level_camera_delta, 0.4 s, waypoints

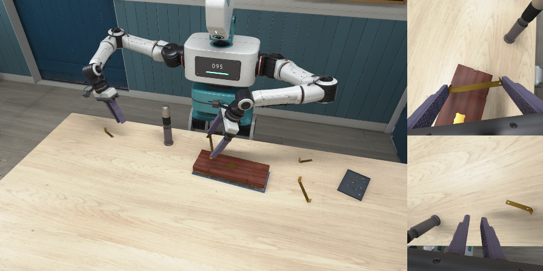R -393 827 1158, 34 93 -10, -74 33 59, 24. L 38 798 953, -43 90 12, -10 -17 98, 116. Base. Camera 938, 0 62 78, 100 0 0

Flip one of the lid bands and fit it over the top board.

R415530540511511532503 L505520495481535469490 B500500500
